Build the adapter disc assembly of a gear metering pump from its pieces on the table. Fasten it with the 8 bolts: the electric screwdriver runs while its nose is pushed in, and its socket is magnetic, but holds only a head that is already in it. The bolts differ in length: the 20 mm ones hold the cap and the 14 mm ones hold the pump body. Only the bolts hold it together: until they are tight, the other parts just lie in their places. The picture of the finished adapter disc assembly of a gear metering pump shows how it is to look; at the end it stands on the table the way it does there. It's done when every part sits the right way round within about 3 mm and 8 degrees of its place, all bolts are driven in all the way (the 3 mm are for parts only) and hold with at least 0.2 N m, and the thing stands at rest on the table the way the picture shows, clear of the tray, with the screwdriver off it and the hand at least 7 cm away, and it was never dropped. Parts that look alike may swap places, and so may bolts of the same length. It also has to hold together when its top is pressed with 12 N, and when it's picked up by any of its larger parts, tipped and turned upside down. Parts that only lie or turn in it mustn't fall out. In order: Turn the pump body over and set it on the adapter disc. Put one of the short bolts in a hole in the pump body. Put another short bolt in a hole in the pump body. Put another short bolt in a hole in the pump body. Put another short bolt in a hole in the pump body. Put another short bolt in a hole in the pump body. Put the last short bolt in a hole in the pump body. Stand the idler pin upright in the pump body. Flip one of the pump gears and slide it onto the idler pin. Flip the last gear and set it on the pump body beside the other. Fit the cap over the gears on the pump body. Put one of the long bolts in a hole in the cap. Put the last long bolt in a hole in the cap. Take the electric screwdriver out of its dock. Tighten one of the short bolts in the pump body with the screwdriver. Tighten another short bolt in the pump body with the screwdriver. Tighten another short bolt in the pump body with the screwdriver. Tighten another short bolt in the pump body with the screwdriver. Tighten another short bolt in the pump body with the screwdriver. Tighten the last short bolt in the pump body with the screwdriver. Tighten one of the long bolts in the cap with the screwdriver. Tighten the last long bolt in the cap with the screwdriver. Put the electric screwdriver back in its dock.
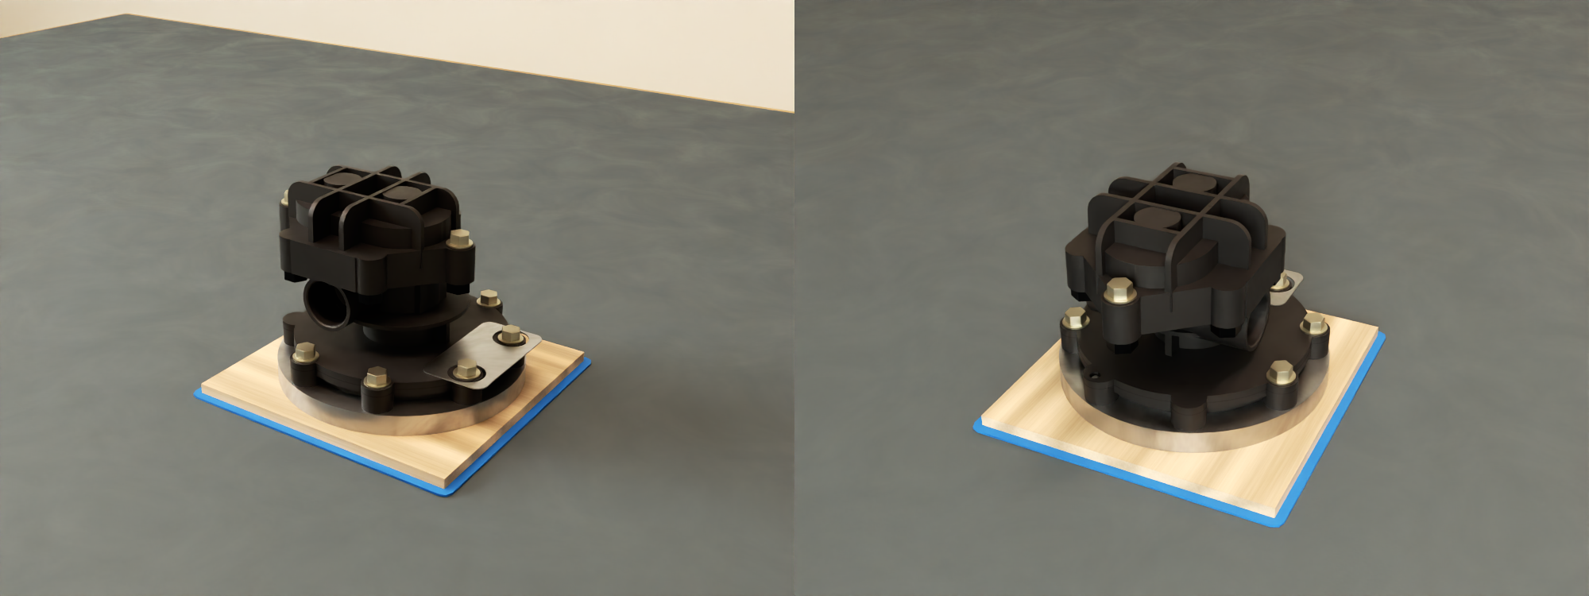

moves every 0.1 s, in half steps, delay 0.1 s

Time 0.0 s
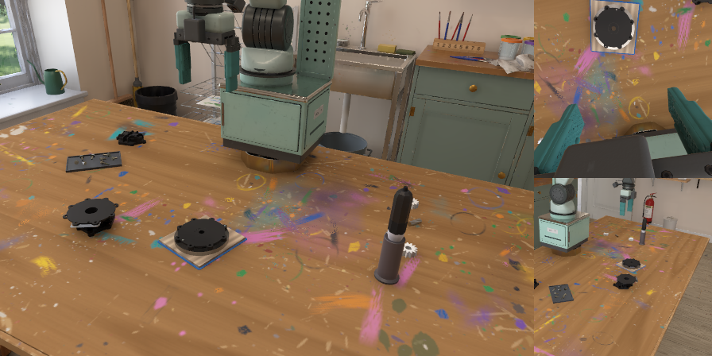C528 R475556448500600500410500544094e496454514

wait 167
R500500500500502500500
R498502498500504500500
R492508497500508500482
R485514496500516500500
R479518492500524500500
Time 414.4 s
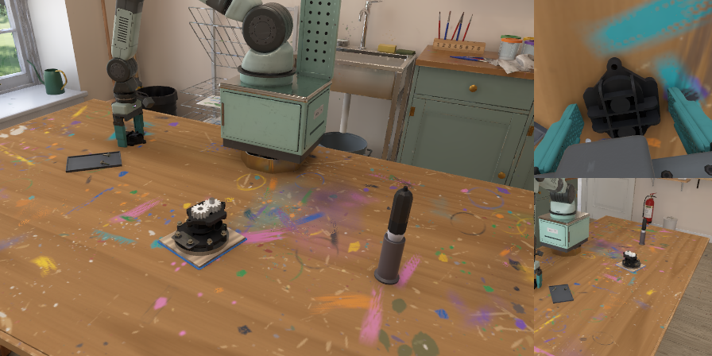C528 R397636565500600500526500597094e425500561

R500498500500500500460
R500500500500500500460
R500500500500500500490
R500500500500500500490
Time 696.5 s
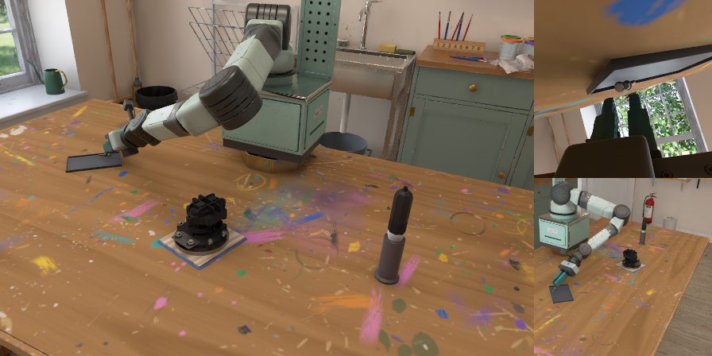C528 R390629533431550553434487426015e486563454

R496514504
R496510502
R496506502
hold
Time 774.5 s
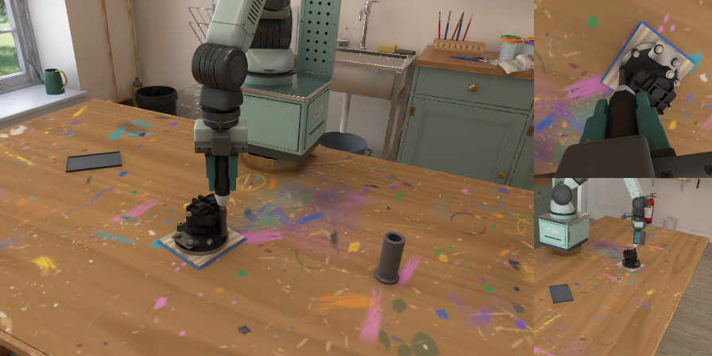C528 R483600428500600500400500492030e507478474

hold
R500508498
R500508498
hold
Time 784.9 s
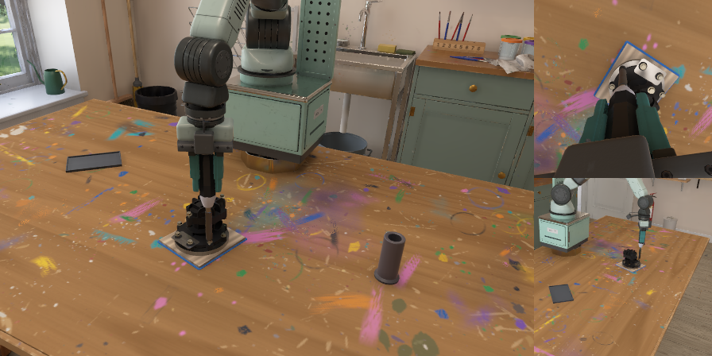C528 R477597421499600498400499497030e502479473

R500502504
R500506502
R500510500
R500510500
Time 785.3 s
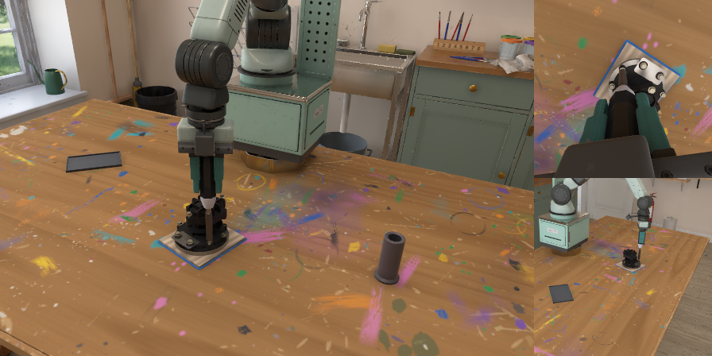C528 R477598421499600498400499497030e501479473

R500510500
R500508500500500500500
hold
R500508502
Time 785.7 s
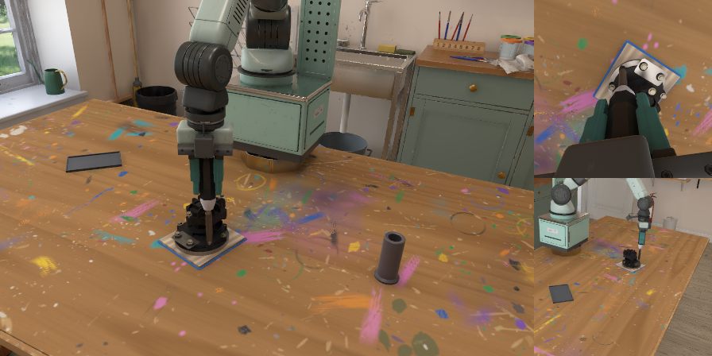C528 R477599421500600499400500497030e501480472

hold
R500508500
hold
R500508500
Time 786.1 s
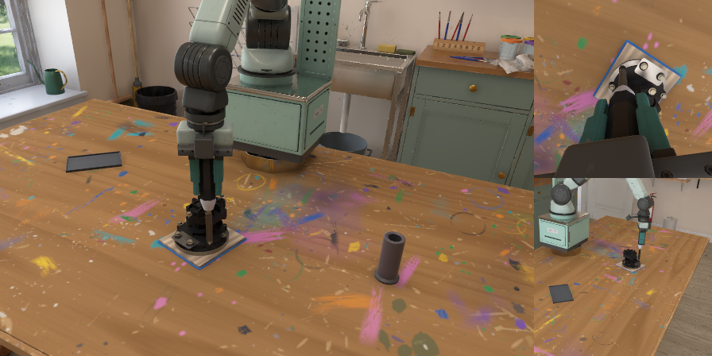C528 R477599421500600499400500497030e501480472

hold
R500506500
R500508500
R500508500
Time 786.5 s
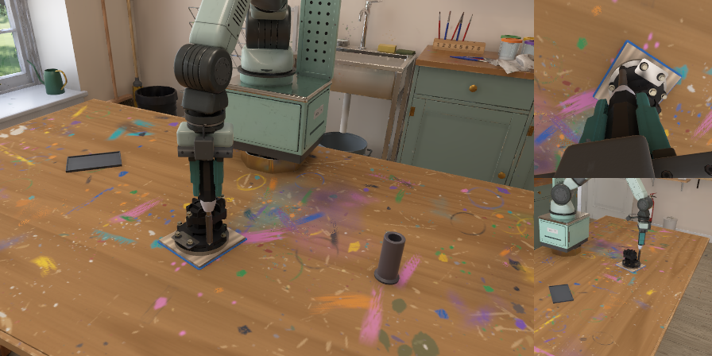C528 R477600421500600499400500497030e501481472

R500508500
R500508500
R500508500
R500510500
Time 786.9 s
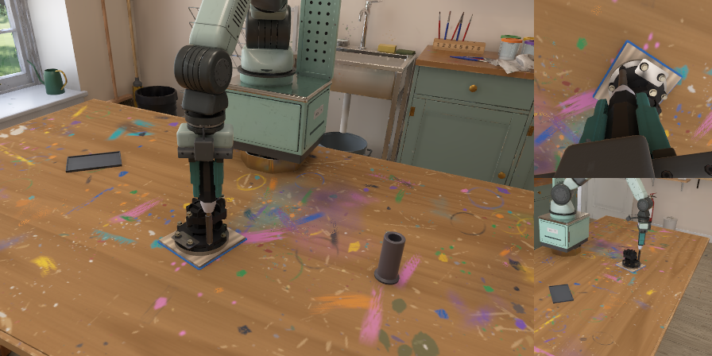C528 R477600421500600499400500497030e501481471

hold
hold
R500508500
R500510500
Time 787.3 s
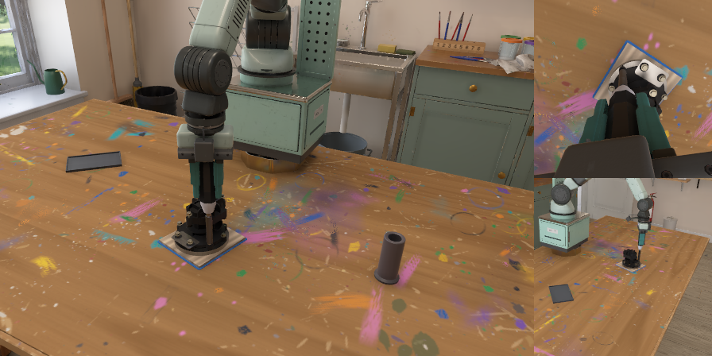C528 R477600421500600499400500497030e501481471

hold
hold
R500508500
R500510500
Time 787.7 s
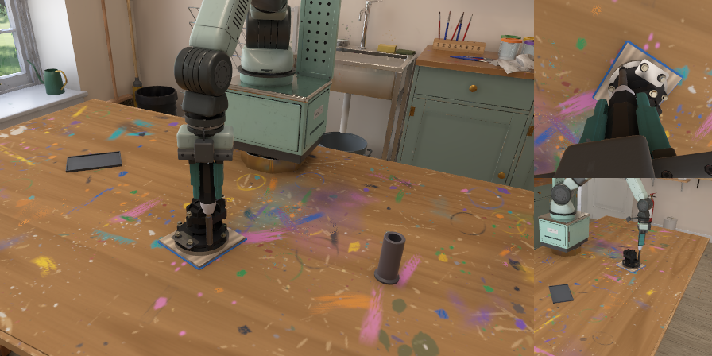C528 R477601421500600499400500497030e501481471

hold
hold
hold
hold
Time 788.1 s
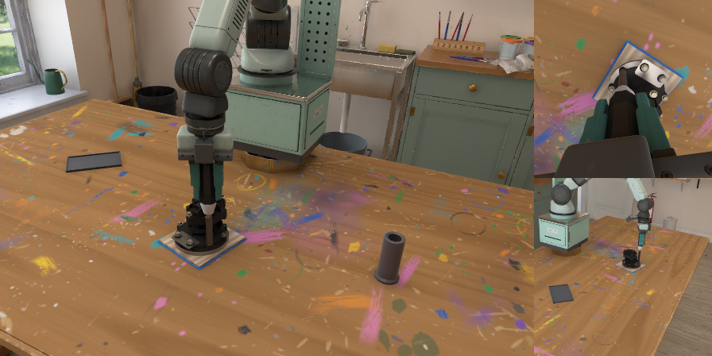C528 R477601421500600499400500497030e501482471

R500508500
hold
hold
hold
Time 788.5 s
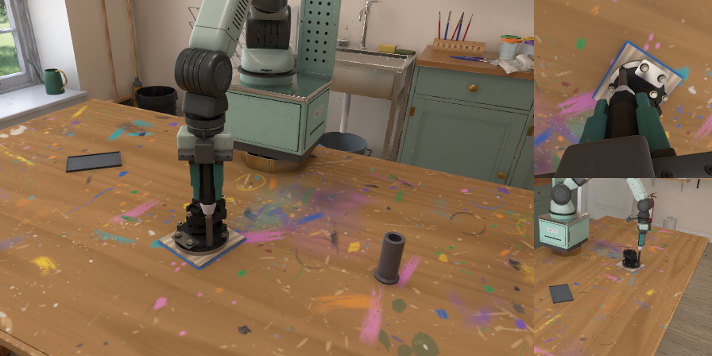C528 R477601421500600499400500497030e501482471

hold
hold
hold
hold
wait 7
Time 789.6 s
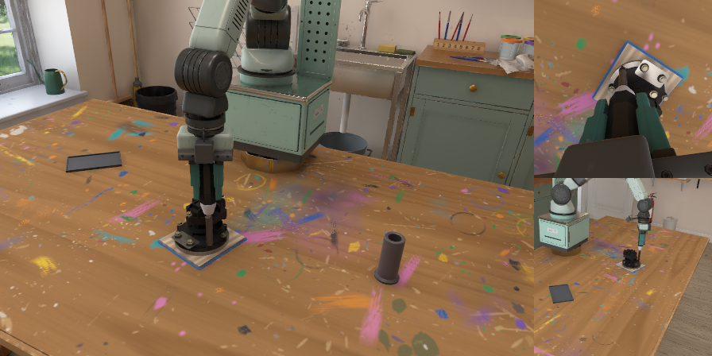C528 R477601421500600499400500497030e501482471

hold
hold
hold
hold
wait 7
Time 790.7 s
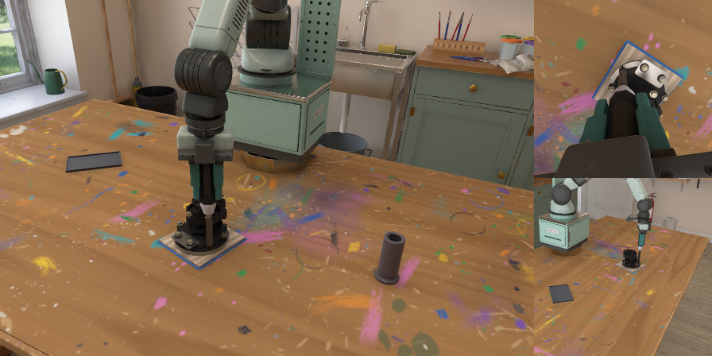C528 R477601421500600499400500497030e501482471

hold
hold
hold
hold
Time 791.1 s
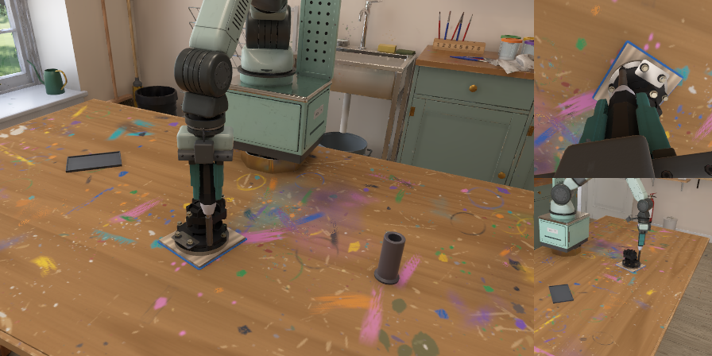C528 R477601421500600499400500497030e501482471

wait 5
R500504500
R500498500
R498490500
R494484499
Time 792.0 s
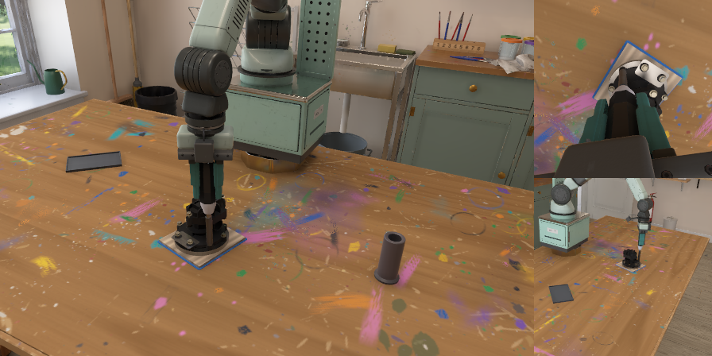C528 R477601421500600499400500497030e501481471

R484480498500504500500
R472478497500508502500
R465488496500508500500
R461494496500508500500
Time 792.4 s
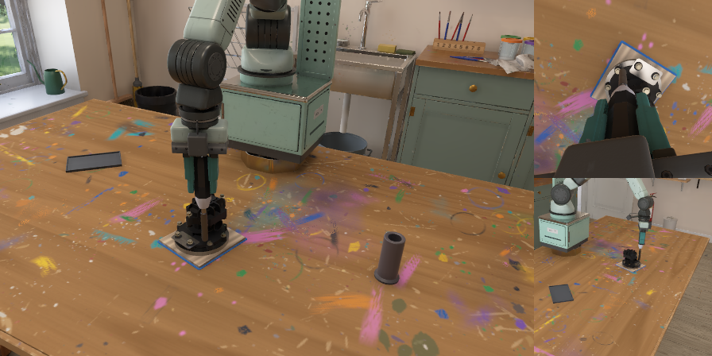C528 R474597421500600499400500500030e499480472

R474498499500508500500
R482498498
hold
hold
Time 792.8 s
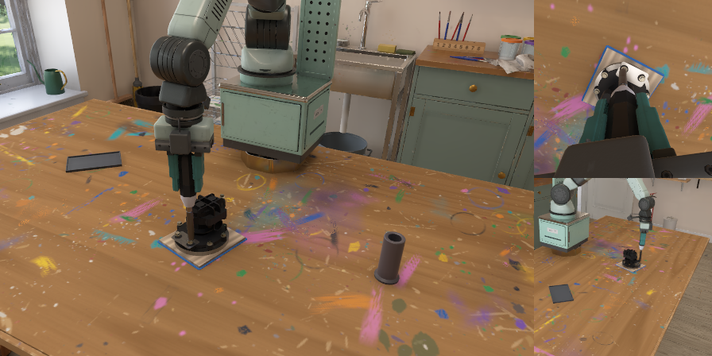C528 R468597420500600499400500505030e496481472

hold
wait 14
R500500500
R500504502
R500508502
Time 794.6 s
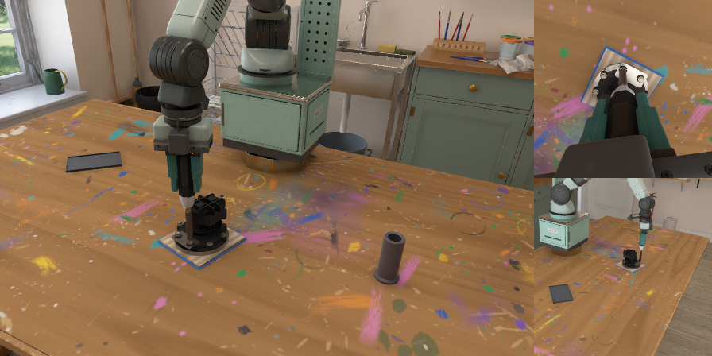C528 R468597420500600499400500505030e496481472

R500510500
R500510500
R500510500
hold
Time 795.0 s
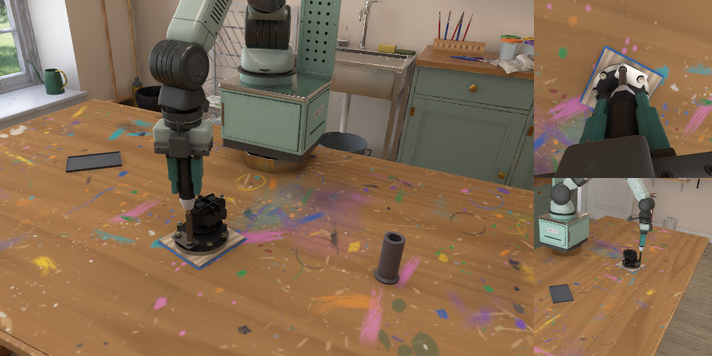C528 R468598420500600499400500505030e496482471

hold
R500506500
R500506500
R500506500
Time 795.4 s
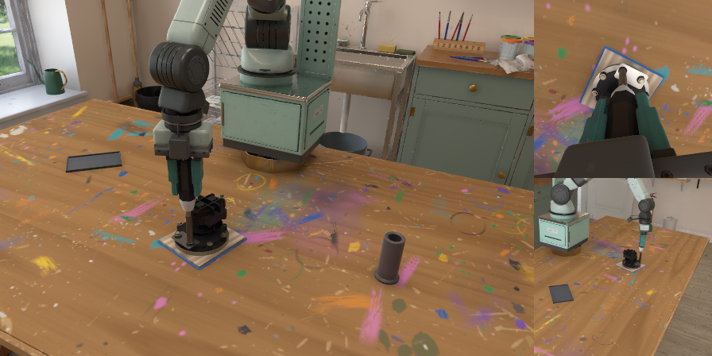C528 R468599420500600499400500505030e496482471

R500508500
hold
hold
R500508500
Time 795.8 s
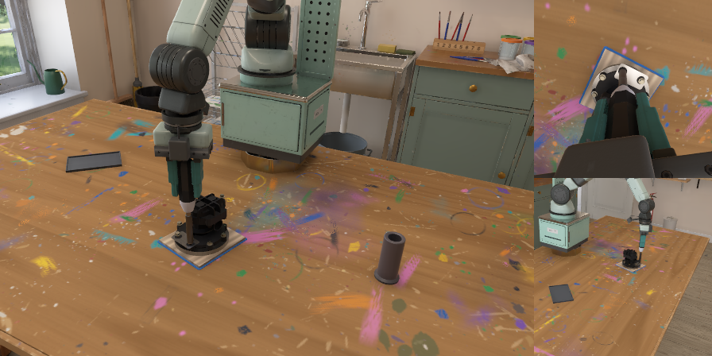C528 R468600420500600499400500505030e496483471

hold
R500508500
R500508500
R500510500
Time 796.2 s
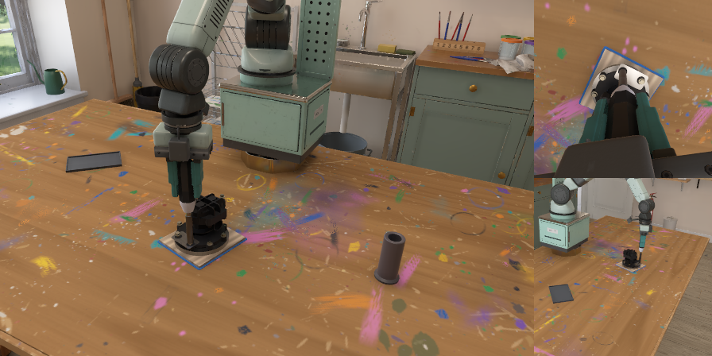C528 R468600420500600499400500505030e496483470

hold
hold
R500508500
hold
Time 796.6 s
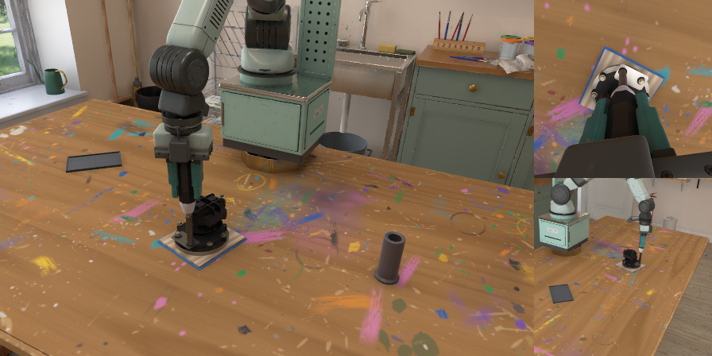C528 R468600420500600500400500505030e496483470

R500510500
hold
hold
hold
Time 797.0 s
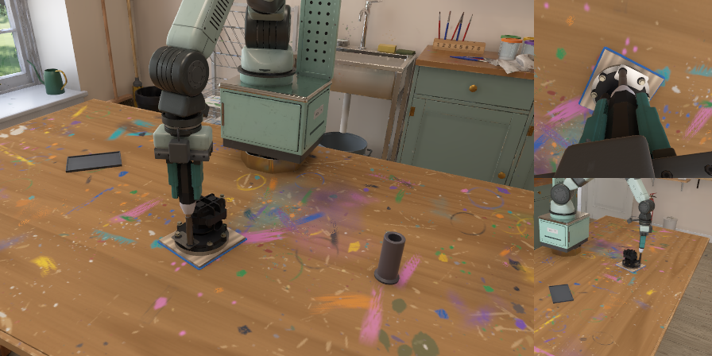C528 R468601420500600500400500505030e495483470

R500510500
hold
hold
R500510500
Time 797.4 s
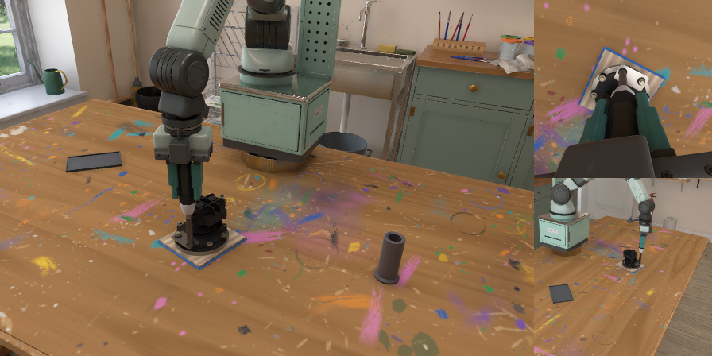C528 R468601420500600500400500505030e495484470

hold
hold
hold
hold
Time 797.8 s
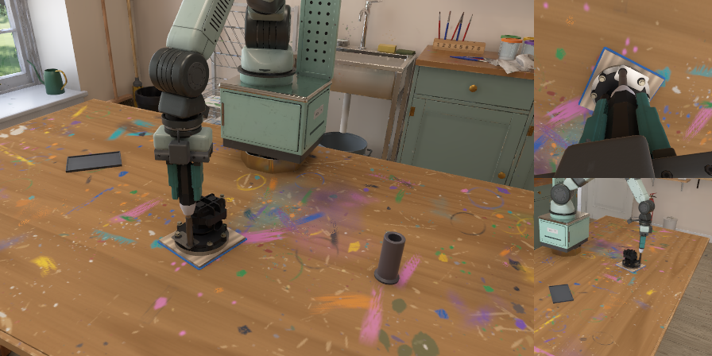C528 R467601420500600500400500505030e495484470

hold
hold
hold
hold
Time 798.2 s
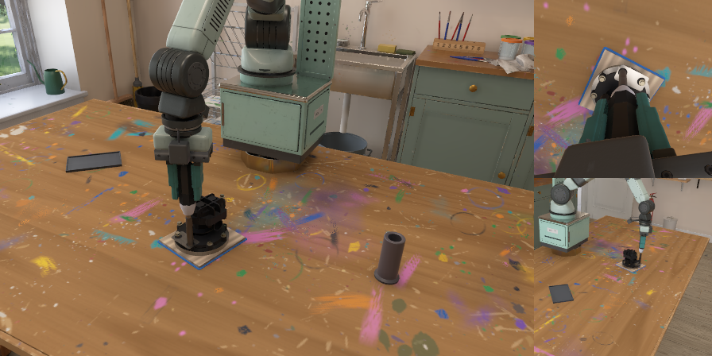C528 R468601420500600500400500505030e495484470

hold
hold
hold
hold
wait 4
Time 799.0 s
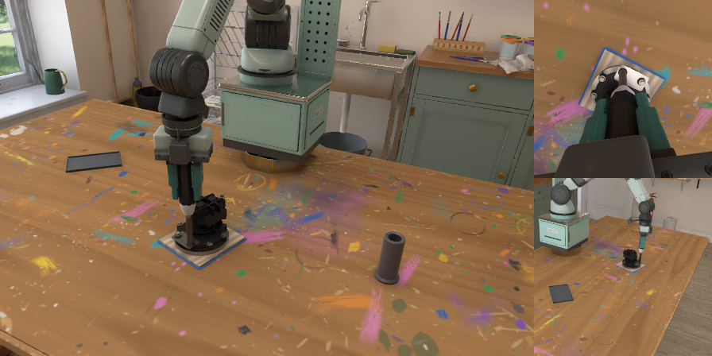C528 R468601420500600500400500505030e495484470

hold
hold
hold
hold
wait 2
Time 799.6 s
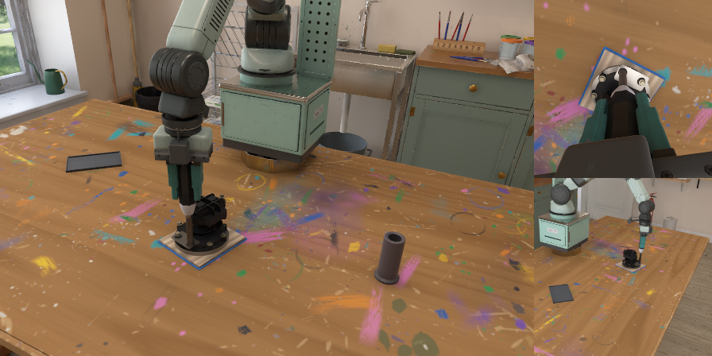C528 R468601420500600500400500505030e495484470

hold
hold
hold
hold
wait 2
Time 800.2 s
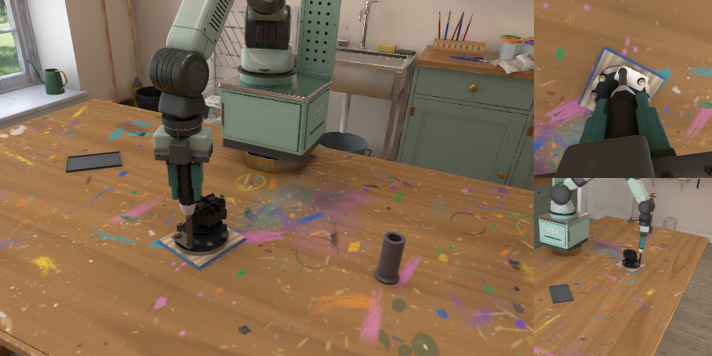C528 R468601420500600500400500505030e495484470

hold
hold
hold
hold
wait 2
